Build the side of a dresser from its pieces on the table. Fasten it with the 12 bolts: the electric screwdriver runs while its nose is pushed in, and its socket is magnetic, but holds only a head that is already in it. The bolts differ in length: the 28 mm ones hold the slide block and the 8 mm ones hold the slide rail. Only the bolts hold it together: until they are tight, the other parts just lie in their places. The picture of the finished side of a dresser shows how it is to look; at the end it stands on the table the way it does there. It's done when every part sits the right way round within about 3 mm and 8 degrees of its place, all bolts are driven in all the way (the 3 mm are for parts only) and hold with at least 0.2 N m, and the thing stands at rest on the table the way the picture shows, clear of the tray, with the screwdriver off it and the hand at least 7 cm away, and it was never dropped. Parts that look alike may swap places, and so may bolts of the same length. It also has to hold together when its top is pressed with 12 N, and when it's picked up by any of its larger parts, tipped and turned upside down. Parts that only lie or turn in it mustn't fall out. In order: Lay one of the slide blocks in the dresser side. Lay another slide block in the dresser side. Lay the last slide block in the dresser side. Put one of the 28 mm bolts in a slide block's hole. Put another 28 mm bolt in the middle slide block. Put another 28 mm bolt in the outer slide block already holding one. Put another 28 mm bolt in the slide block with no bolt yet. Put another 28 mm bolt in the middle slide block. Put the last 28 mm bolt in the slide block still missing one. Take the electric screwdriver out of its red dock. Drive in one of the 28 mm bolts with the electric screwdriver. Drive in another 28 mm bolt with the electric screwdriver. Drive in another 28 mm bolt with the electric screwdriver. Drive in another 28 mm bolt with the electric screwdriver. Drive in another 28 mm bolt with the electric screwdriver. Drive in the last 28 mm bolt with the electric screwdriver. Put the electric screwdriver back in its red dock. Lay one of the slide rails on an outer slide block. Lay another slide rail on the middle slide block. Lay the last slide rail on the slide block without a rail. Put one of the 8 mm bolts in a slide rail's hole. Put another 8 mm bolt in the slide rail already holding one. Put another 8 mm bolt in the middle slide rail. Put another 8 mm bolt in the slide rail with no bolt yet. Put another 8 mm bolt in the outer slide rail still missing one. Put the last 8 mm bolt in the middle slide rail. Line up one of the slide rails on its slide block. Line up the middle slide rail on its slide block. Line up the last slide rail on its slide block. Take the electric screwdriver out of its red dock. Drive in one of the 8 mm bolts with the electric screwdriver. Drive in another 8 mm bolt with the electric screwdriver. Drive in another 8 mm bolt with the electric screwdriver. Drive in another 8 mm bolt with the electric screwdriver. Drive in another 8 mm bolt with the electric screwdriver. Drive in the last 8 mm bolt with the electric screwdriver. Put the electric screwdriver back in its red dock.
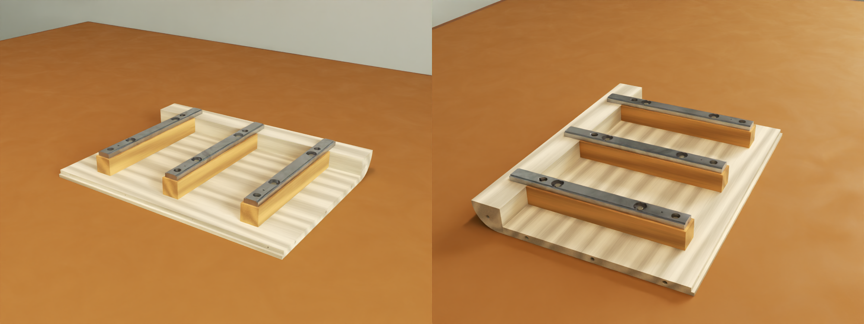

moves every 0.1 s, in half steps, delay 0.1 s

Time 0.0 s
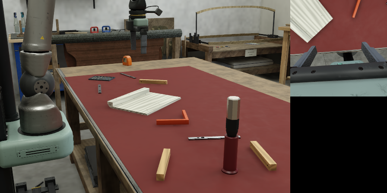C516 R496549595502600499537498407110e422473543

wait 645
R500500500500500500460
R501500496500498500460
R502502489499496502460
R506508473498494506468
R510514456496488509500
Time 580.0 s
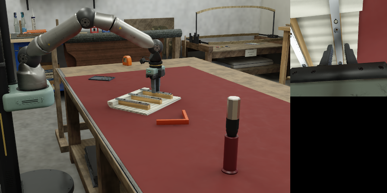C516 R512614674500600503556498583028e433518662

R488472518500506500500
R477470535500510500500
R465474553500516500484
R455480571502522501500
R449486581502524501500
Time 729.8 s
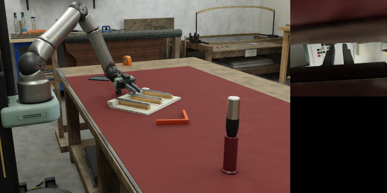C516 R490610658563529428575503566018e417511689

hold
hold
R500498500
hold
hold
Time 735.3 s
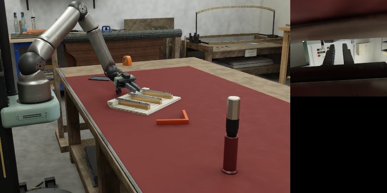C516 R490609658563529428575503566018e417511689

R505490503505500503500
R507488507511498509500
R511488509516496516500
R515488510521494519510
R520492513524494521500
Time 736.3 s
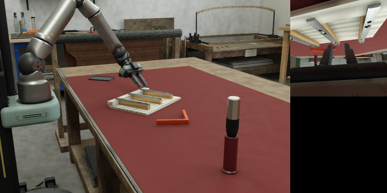C516 R498605664551571452568501574028e419494666

R521500516526494527500
R521502516526492527500
R521502516524492525500
R521502516524494525500
R521504516523494527500
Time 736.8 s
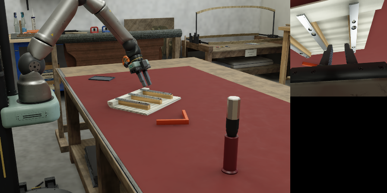C516 R503605669534590473563500578028e427492653

R522506514524492528500
R522508514524492528500
R520508513523492527500
R517512514520492528500
R516512513518494524500
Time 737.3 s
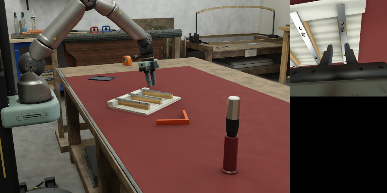C516 R509607673509599495557499582028e440499640

R512514511514496519500
R508512506509498511500
R505510503506498506500
R501506503
hold
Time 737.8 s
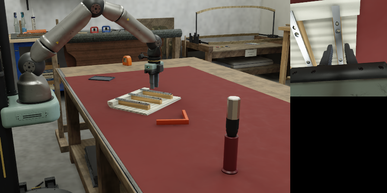C516 R511609675499600503555498583028e446505636

hold
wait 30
R500504500
R500510500
R500518500
R500522500
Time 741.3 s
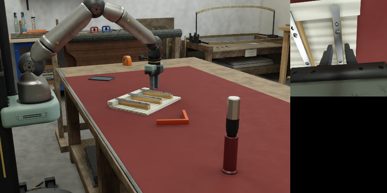C516 R511611675499600503555498583028e446506636

R503518499
R503512499
R500506500
hold
hold
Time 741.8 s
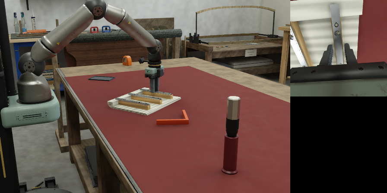C516 R511614675499600503555498583028e448507637

R500500500500500500497
hold
R500500500500500500497
hold
R500500500500500500497
hold
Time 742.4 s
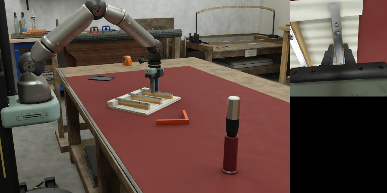C516 R511614675499600503555498583020e448507637

R500500500500500500497
hold
R500500500500500500497
hold
hold
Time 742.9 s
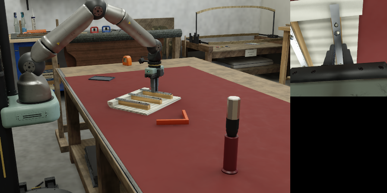C516 R511614675499600503555498583016e448507637

hold
hold
hold
hold
hold
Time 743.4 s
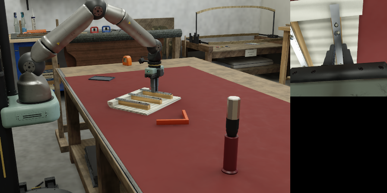C516 R511614675499600503555498583016e448507637

R500500500500500500495
hold
R500498500
R500496500
R500496500
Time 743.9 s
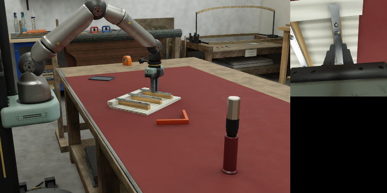C516 R511614675499600503555498583016e447507637

R500496500
R500496500
R500496500
hold
hold
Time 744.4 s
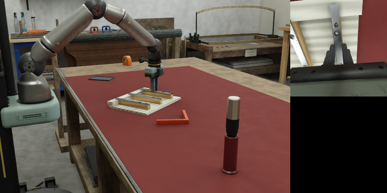C516 R511614675499600503555498583016e447507637

hold
hold
R500500500
hold
hold
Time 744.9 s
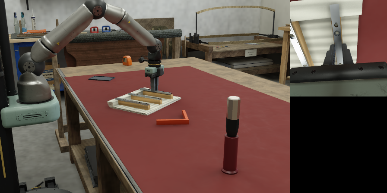C516 R511614675499600503555498583016e447507637

R500502500
hold
hold
R500500500
hold
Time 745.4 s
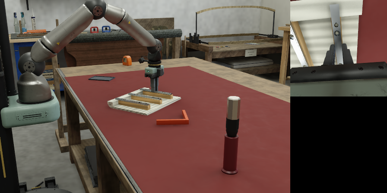C516 R511614675499600503555498583016e447507637

R500502500
hold
hold
hold
R500502500
